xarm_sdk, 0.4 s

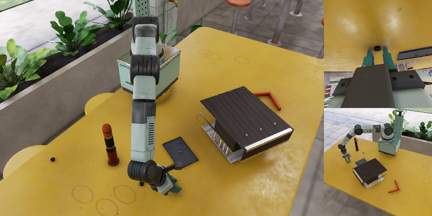R 418 -421 21, 28 49 -83, -87 50 0, 27. Camera 673 -879 911, -42 60 -68, 82 57 0
arm.set_servo_cartesian([418.4, -420.7, 20.7, 179.7, 34.0, -120.1])
arm.set_gripper_position(246)

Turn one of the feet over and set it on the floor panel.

arm.set_servo_cartesian([418.6, -420.3, 20.0, 179.8, 34.0, -120.1])
arm.set_gripper_position(128)
